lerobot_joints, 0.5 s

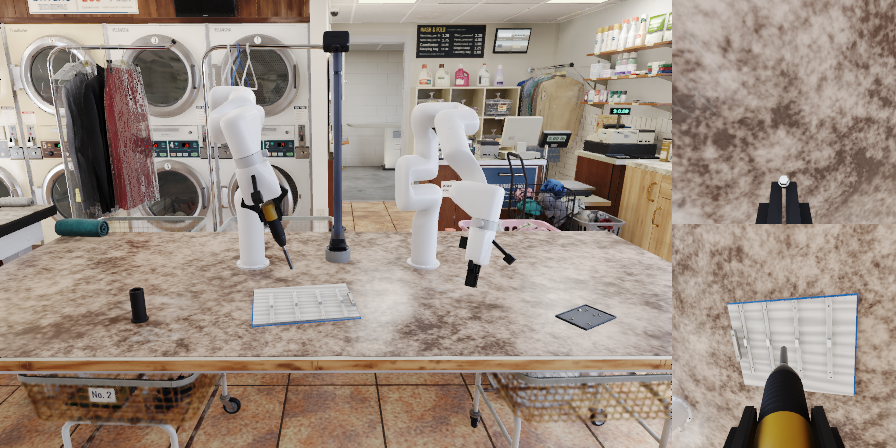R joints 78 0 -70 103 18 83 2, 501 -188 316, -14 29 -95, 4 -95 -30, 36. L joints -20 -5 6 148 32 31 15, 458 397 104, 23 -21 -95, 78 -54 30, 2. Camera 1715 -6 627, -96 0 -27, 0 100 0
{"right_j1.pos": 78.5, "right_j2.pos": 0.2, "right_j3.pos": -69.6, "right_j4.pos": 103.1, "right_j5.pos": 18.0, "right_j6.pos": 82.7, "right_j7.pos": 2.2, "right_grip.pos": 40, "left_j1.pos": -20.0, "left_j2.pos": -5.2, "left_j3.pos": 6.3, "left_j4.pos": 148.4, "left_j5.pos": 31.6, "left_j6.pos": 30.5, "left_j7.pos": 14.8, "left_grip.pos": 2}

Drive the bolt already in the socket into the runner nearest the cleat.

{"right_j1.pos": 75.3, "right_j2.pos": 14.9, "right_j3.pos": -64.9, "right_j4.pos": 100.8, "right_j5.pos": 42.5, "right_j6.pos": 84.2, "right_j7.pos": 0.1, "right_grip.pos": 1, "left_j1.pos": -11.4, "left_j2.pos": -9.2, "left_j3.pos": 7.4, "left_j4.pos": 152.2, "left_j5.pos": 40.4, "left_j6.pos": 30.9, "left_j7.pos": -21.4, "left_grip.pos": 0}
